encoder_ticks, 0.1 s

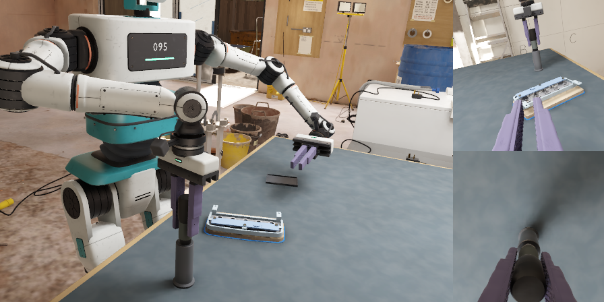R joints 85 42 -93 98 -95 84 -35, 476 -202 141, 0 0 -100, -100 -1 0, 34. L joints 51 70 -91 63 -2 80 -132, 424 329 132, 19 -96 -20, -98 -18 -5, 15. Torso joints 391. Base. Camera 1008 -716 566, -61 72 -33, 75 66 6
3010,2531,994,3163,967,3008,1652,34,2626,2840,1015,2769,2029,2962,552,15,391,0,0,2048

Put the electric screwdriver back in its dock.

3009,2529,994,3164,966,3008,1655,60,2625,2839,1015,2768,2029,2963,551,15,391,0,0,2048
